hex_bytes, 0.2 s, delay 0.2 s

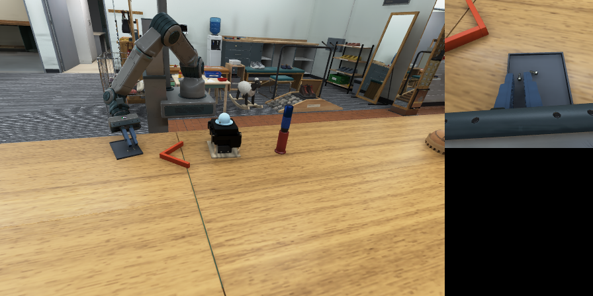R -333 433 816, 48 60 -64, -80 0 -60, 13. Base. Camera 458, 3 47 88, 100 -6 0

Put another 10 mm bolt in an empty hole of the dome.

7FF7FC8318188007EFE12800800800
